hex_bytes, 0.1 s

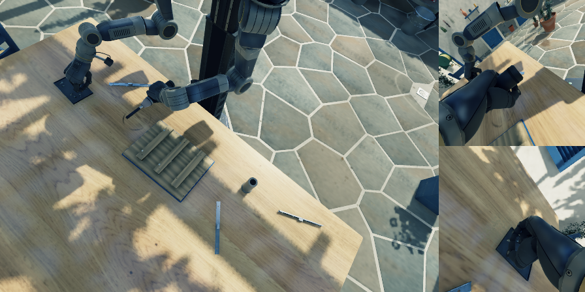R -444 860 639, -11 99 7, -52 1 -85, 0, tips 18 40 106, 20 53 107, 6 44 65, -10 42 58, -22 41 53. L -105 798 579, -3 98 17, 67 15 -73, 0, tips 36 -63 103, 20 -36 71, 6 -34 71, -9 -30 66, -21 -29 65. Base. Camera 907, 15 89 42, 99 -17 0

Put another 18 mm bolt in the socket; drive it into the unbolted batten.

8697F07D58398099A4FFF80C80080D80080080080080080080080080080080080078E87774185B84F74BFFF800800800800800800800800800800800800800800800800800800
